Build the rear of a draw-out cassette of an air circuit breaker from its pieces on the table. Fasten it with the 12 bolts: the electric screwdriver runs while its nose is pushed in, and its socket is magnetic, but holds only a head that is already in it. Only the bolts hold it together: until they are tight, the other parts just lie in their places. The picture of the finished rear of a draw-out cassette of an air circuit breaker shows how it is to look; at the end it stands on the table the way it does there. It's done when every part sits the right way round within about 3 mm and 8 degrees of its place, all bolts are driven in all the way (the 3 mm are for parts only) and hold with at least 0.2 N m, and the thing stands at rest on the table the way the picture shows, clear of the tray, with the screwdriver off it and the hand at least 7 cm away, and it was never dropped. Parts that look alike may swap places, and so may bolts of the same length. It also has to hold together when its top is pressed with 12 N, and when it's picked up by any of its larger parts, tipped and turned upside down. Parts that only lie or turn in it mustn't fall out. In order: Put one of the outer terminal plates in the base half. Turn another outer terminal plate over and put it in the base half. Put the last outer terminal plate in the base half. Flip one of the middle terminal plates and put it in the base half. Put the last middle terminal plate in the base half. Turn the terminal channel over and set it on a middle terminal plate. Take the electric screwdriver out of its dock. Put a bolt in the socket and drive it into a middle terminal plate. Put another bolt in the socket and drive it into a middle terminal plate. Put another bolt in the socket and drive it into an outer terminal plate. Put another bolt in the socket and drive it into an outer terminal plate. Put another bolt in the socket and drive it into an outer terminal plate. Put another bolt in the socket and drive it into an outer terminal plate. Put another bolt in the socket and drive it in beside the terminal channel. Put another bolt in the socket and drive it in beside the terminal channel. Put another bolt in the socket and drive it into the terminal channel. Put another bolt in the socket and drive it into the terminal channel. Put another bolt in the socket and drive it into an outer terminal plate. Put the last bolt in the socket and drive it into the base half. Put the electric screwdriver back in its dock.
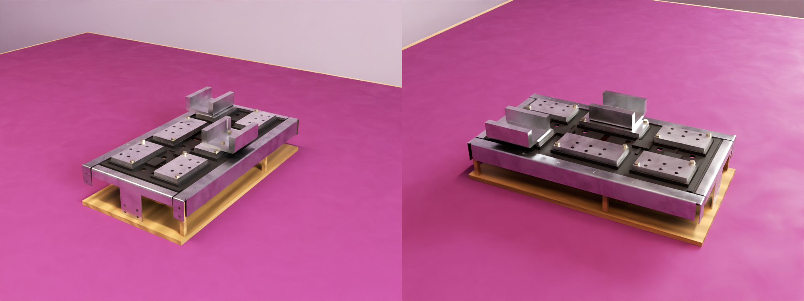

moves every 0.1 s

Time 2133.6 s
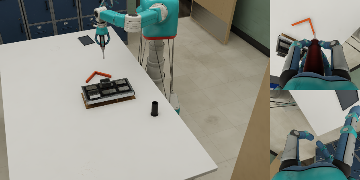C538 R447744847500600500438500579013t500487611i594500610m500513611r408500612e483687911 L446745693499600500490500599026t500520622i519500622m500481622r482500622e498683643

L489499454500491500500i461501467m502538469r536501472
L489498454500491500500i461501467m502538469r536501472
L489498455500491501500i461501467m502538469r536501472
L488498456499491501500i461501467m502538469r536501472
L487499456499491501500i461501467m502538469r536501472
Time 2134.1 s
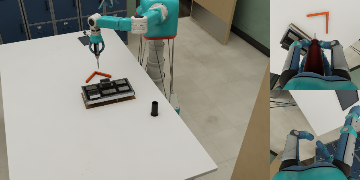C538 R447744847500600500438500579013t500487611i594500610m500513611r408500612e483687911 L439746668499600500473499596026t500520622i519500622m500481622r482500622e506684639

L486500454500490501500i461501467m502538469r536501472e502500499
L487500453500490501500i461501467m502538469r536501472
R501499500 L488499453500491501500i461501467m502538469r536501472
L489501454500491500500i461501467m502538469r536501472
L488501457499491500500i461501467m502538469r536501472
